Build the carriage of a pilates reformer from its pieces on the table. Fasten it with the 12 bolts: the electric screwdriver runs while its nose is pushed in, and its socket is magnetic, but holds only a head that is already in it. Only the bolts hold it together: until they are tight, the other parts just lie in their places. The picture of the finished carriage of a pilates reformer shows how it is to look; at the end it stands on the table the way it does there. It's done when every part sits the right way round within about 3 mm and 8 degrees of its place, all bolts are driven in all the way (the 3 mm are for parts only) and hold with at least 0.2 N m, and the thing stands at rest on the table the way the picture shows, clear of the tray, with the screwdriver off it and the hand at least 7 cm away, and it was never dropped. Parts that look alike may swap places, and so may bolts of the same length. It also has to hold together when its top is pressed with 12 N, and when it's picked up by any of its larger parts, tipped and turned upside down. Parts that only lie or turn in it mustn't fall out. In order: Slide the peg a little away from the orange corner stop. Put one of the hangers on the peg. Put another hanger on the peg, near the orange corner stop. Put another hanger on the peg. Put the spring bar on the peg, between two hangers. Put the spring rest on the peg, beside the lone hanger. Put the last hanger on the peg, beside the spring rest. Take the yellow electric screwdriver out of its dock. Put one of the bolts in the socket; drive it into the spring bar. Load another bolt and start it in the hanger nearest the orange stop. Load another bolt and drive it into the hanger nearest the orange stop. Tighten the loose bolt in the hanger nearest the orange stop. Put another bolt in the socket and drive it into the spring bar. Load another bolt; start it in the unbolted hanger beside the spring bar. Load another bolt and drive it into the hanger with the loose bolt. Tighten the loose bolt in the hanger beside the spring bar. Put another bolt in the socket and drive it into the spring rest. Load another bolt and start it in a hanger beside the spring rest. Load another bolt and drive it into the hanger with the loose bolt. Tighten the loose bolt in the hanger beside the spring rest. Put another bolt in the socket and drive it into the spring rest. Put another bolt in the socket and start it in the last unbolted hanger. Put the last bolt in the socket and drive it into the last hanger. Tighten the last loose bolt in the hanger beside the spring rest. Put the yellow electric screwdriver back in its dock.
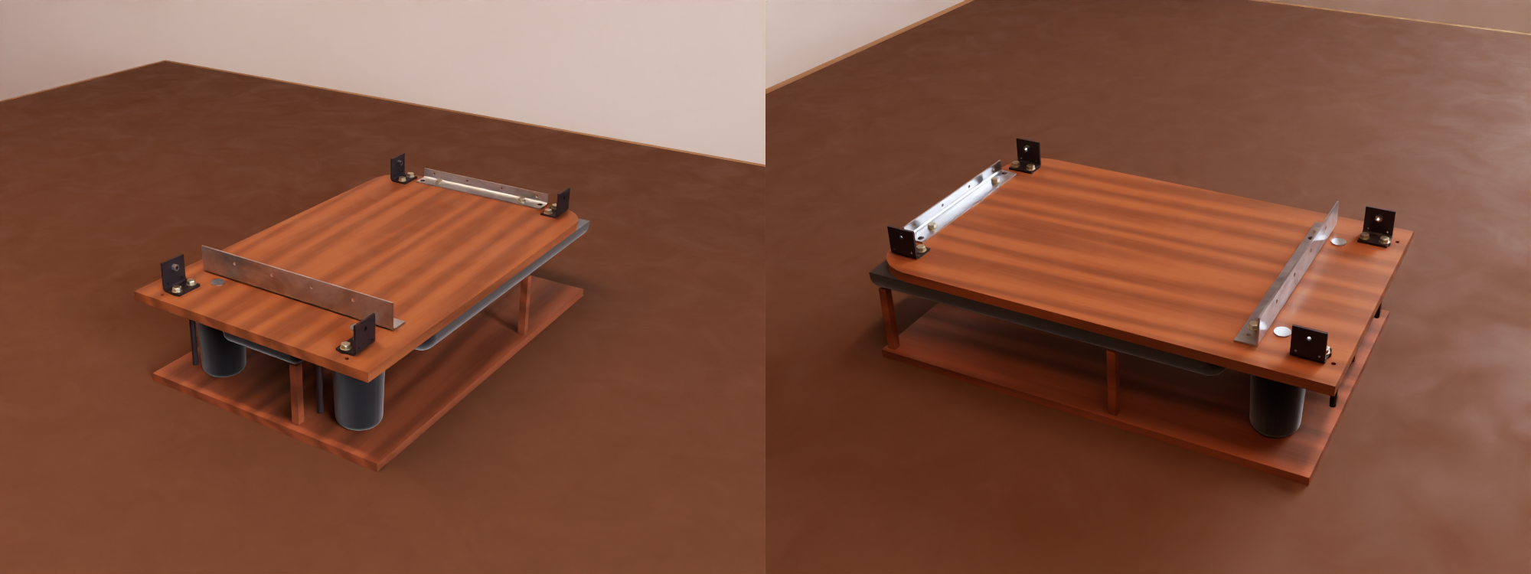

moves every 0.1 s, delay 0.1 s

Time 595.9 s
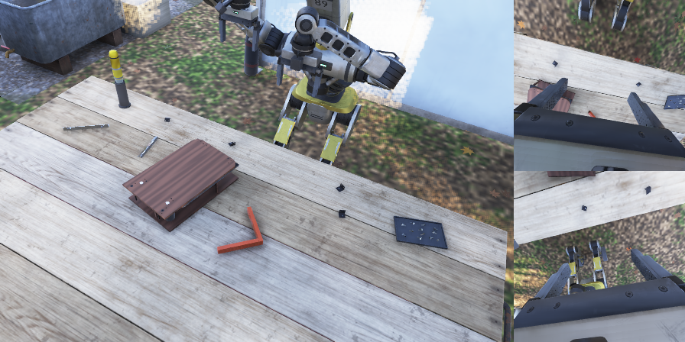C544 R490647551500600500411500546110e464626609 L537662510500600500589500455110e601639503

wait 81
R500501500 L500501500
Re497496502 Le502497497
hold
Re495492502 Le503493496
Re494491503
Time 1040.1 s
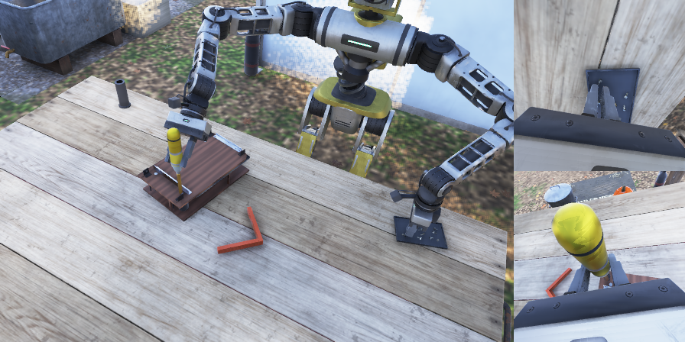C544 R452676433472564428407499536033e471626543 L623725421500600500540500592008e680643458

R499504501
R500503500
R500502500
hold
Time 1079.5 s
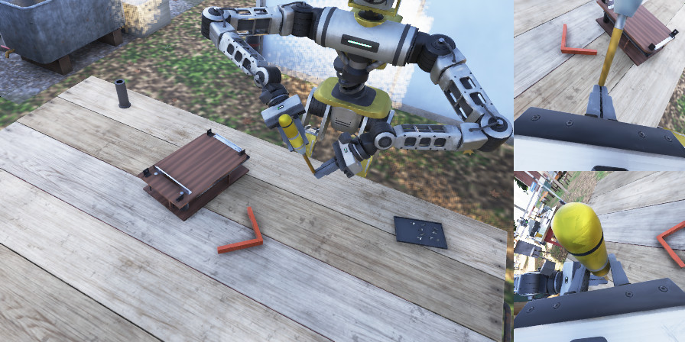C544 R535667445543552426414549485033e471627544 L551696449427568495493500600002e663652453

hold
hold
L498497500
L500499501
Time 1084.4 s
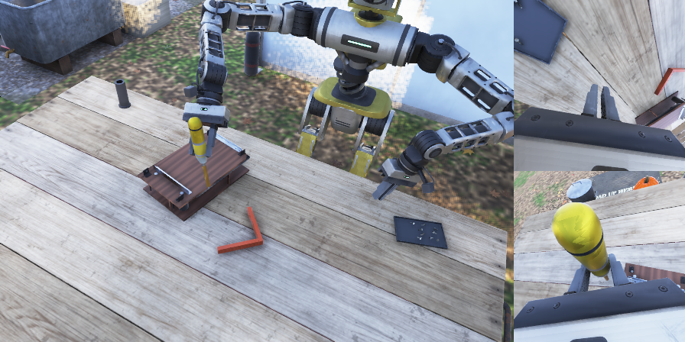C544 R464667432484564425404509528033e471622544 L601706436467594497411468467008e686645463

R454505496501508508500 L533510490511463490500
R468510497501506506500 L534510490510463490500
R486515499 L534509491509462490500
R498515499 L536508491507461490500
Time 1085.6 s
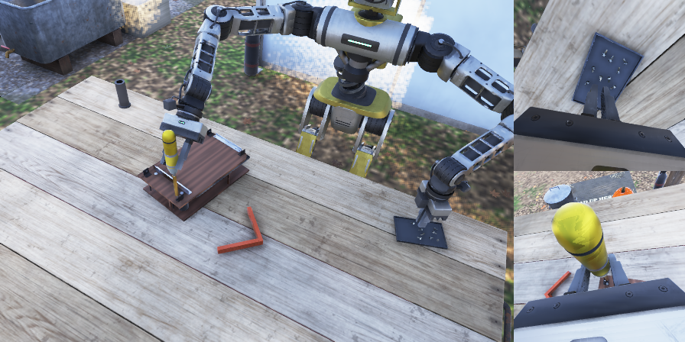C544 R450676430472564428407500536033e473625540 L633723428501600500503500400008e689645466

L500506500500500500500
L500503500
L500501500
hold
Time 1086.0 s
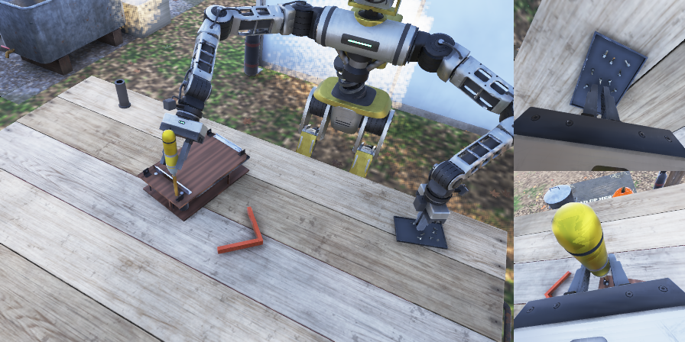C544 R450676430472564428407500536033e473625540 L633725428501600500503500400008e689646466

hold
hold
hold
hold
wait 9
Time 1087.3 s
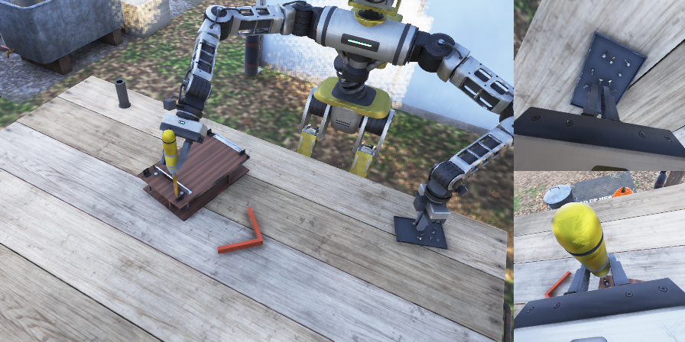C544 R450676430472564428407500536033e473625540 L633725428501600500503500400008e689646466

hold
hold
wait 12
R500501500
R500503500
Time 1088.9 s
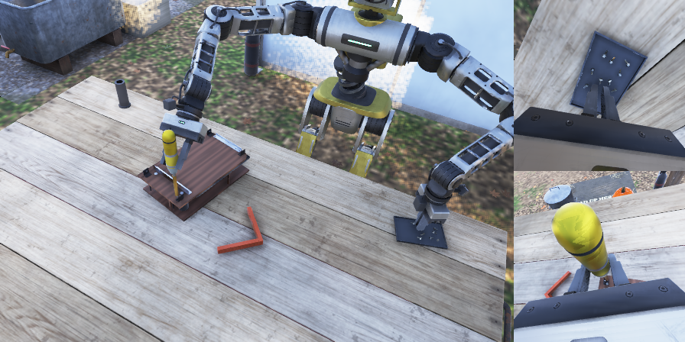C544 R450676430472564428407500536033e473625540 L633725428501600500503500400008e689646466

R500504500
R500503500
R500502500
R500501500
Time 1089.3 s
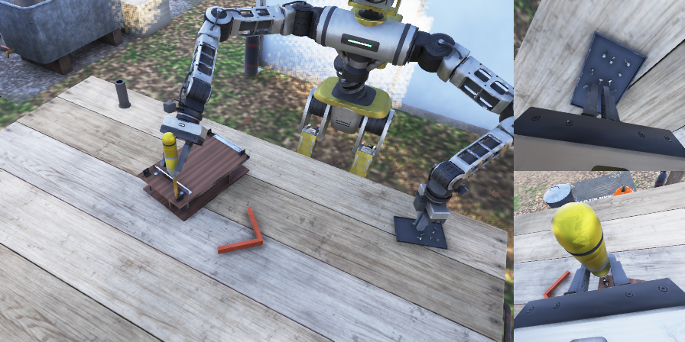C544 R450678430472564428407500536033e473626539 L633725428501600500503500400008e689646466

hold
R500500500
R501500500
R501501500
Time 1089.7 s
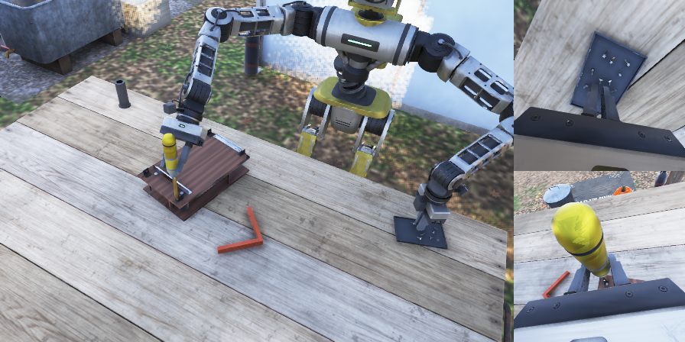C544 R450678430472564428407500536033e473626539 L633725428501600500503500400008e689646466

hold
R500500501
hold
hold
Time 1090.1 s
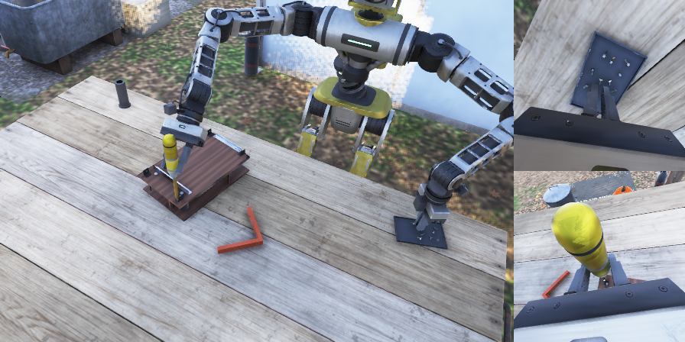C544 R450679430472564428407500536033e473626539 L633725428501600500503500400008e689646466

hold
hold
hold
hold
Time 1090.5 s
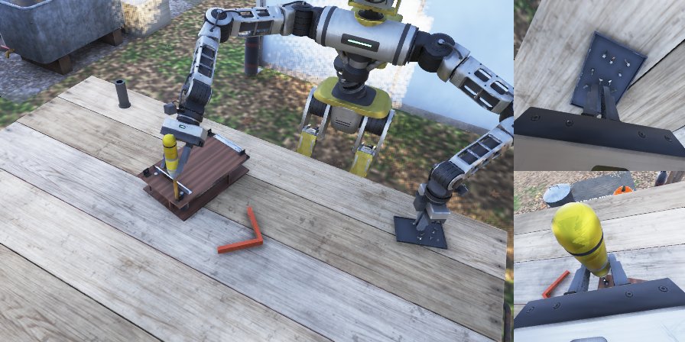C544 R450679430472564428407500536033e473626539 L633725428501600500503500400008e689646466

hold
hold
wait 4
R500500500
hold
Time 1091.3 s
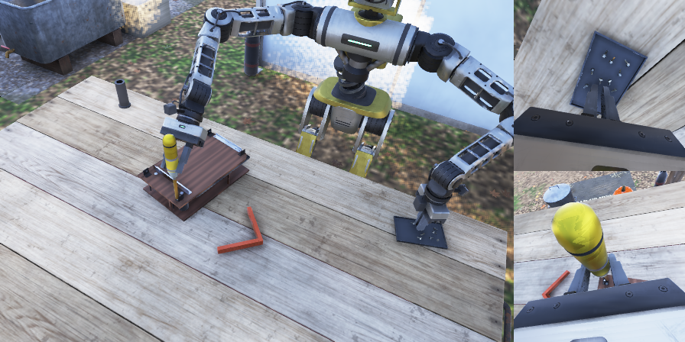C544 R450679430472564428407500536033e473626539 L633725428501600500503500400008e689646466

R500500501
R500500501
hold
R500500500
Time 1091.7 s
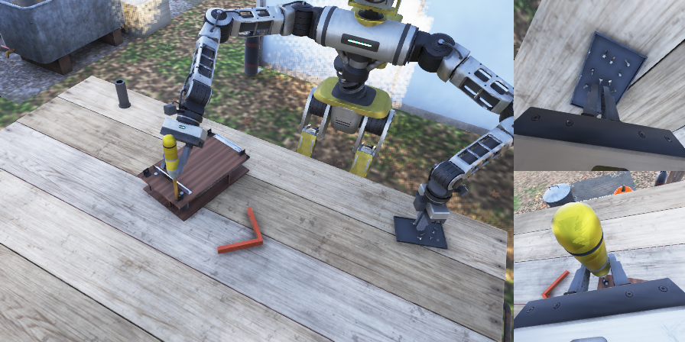C544 R450679430472564428407500536033e473627539 L633725428501600500503500400008e689646466

R499501500
hold
R500500501
hold
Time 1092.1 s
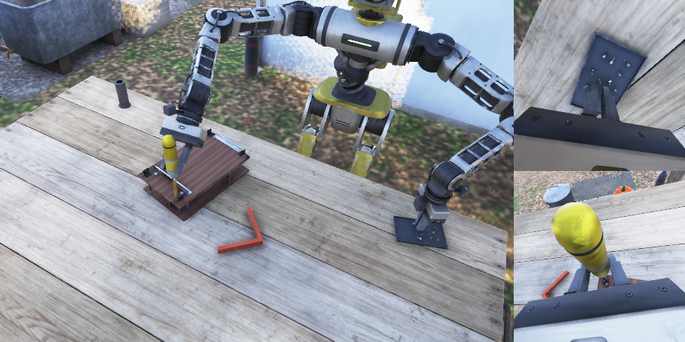C544 R450680430472564428407500536033e473627539 L633725428501600500503500400008e689646466

hold
hold
hold
hold
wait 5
